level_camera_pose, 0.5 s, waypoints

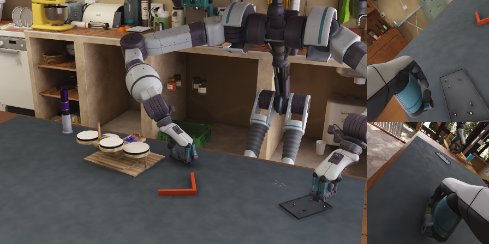R -2 786 1545, 0 100 0, 79 0 -62, 10, tips 24 36 133, 26 80 135, 9 54 92. L 444 716 1159, 0 100 0, 78 0 63, 0, tips 24 -44 134, 27 -72 136, 9 -54 93. Base. Camera 1547, 0 37 93, 100 0 0
R500696636500600500579500438010t500500500i500500500m500500500 L611679540500600500578500563000t500500500i500500500m500500500 B500500500

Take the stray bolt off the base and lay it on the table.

R499695636500600500579500438011t500499501
